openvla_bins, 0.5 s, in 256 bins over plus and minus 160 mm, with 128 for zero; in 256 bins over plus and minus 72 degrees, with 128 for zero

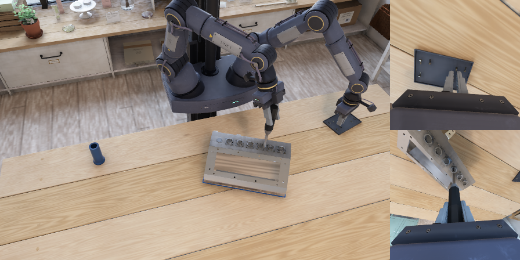R 266 -38 1116, 26 82 51, 73 -52 46, 28. L 647 -37 1450, 1 67 74, -77 48 -42, 7. Base. Camera 1092, -1 -67 -75

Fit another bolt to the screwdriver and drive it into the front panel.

128 128 128 128 128 128 0 128 129 129 128 128 128 20 128 128 128
